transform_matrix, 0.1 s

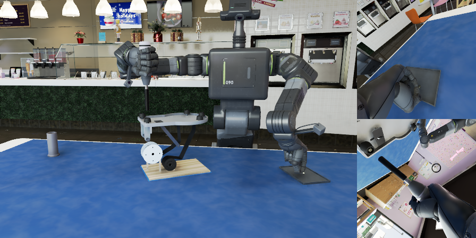R 683 -304 369, 100 2 -8, -3 99 -12, 0, tips 36 63 103, 19 35 71, 6 34 71, -9 30 66, -21 28 65. L 542 198 14, 6 13 -99, 89 -46 -1, 0, tips 18 -39 106, 19 -52 109, 7 -45 63, -10 -43 56, -22 -42 51. Base. Camera 1491 -43 381, -97 -17 -20, -18 98 -1
right matrix: -0.077 -0.028 0.997 0.683 -0.124 0.992 0.019 -0.304 -0.989 -0.122 -0.080 0.369; gripper: 0.000; thumb: 0.036 0.063 0.103; index: 0.019 0.035 0.071; middle: 0.006 0.034 0.071; ring: -0.009 0.030 0.066; little: -0.021 0.028 0.065
left matrix: 0.459 0.887 0.059 0.542 0.877 -0.463 0.129 0.198 0.142 -0.007 -0.990 0.014; gripper: 0.000; thumb: 0.018 -0.039 0.106; index: 0.019 -0.052 0.109; middle: 0.007 -0.045 0.063; ring: -0.010 -0.043 0.056; little: -0.022 -0.042 0.051
base: 0.000 0.000 0.000

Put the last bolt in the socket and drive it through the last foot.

right matrix: -0.084 -0.030 0.996 0.683 -0.125 0.992 0.019 -0.304 -0.989 -0.123 -0.087 0.369; thumb: 0.034 0.065 0.102; index: 0.021 0.045 0.054; middle: 0.005 0.043 0.057; ring: -0.011 0.044 0.054; little: -0.022 0.040 0.048
left matrix: 0.458 0.887 0.060 0.527 0.878 -0.462 0.128 0.212 0.142 -0.006 -0.990 0.020; thumb: 0.018 -0.049 0.102; index: 0.022 -0.039 0.097; ring: -0.010 -0.044 0.056; little: -0.022 -0.041 0.052
